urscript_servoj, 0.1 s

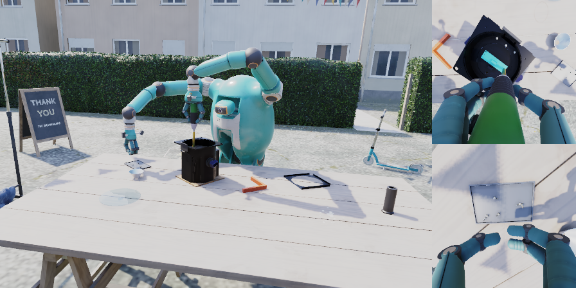R joints 83 53 -95 60 103 -67 -62, 567 -329 78, 0 0 -100, 12 99 0, 10, tips 0 -14 129, 12 13 131, -12 13 130. L joints 125 39 -101 95 -60 73 7, 416 12 304, 2 3 -100, 42 -91 -2, 26, tips 0 21 144, 12 -24 146, -12 -21 146. Torso joints 488. Base. Camera 1515 1065 587, -75 -61 -26, -64 77 3
servoj([1.4519, 0.9177, -1.6511, 1.0399, 1.8038, -1.1777, -1.0749]) # right
rq_move(236) # right
set_thumb([0.000, -0.014, 0.129]) # right
set_index([0.012, 0.013, 0.131]) # right
set_middle([-0.012, 0.013, 0.130]) # right
servoj([2.1863, 0.6756, -1.7641, 1.6622, -1.0385, 1.2820, 0.1156]) # left
rq_move(203) # left
set_thumb([0.000, 0.021, 0.144]) # left
set_index([0.012, -0.024, 0.146]) # left
set_middle([-0.012, -0.021, 0.146]) # left
set_torso([0.488])
set_base([0.000, 0.000, 0.0000])

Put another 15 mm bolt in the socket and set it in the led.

set_middle([-0.012, 0.013, 0.131]) # right
servoj([2.1854, 0.6754, -1.7648, 1.6635, -1.0401, 1.2800, 0.1167]) # left
rq_move(232) # left
set_thumb([0.000, 0.017, 0.143]) # left
set_index([0.012, -0.019, 0.145]) # left
set_middle([-0.012, -0.019, 0.145]) # left
